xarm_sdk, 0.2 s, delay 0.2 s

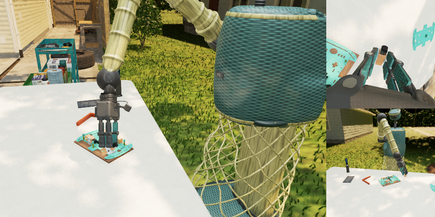R 714 140 122, 10 44 -89, 56 71 42, 25. Base. Camera 777 937 599, -29 -87 -40, -95 31 3
arm.set_servo_cartesian([714.1, 139.6, 121.6, 154.9, -10.1, 146.3])
arm.set_gripper_position(189)
base.move(0.0, 0.0, 0.0)

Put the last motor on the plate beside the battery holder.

arm.set_servo_cartesian([715.2, 124.8, 122.4, 155.3, -6.9, 163.1])
arm.set_gripper_position(110)
